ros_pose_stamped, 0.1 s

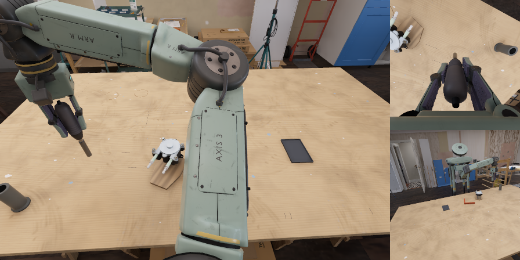R 616 295 233, 0 1 -100, -36 93 1, 31. Base. Camera 239 -3 557, 73 -3 -68, -4 -100 0
pose: {position: {x: 0.6161, y: 0.2955, z: 0.2328}, orientation: {x: 0.185, y: -0.983, z: -0.005, w: 0.001}}
gripper: {position: 0.0311}
base: {forward: 0.0000, left: 0.0000, turn_left: 0.000}

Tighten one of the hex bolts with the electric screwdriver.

pose: {position: {x: 0.6358, y: 0.2494, z: 0.2341}, orientation: {x: 0.185, y: -0.983, z: -0.002, w: 0.003}}
gripper: {position: 0.0148}
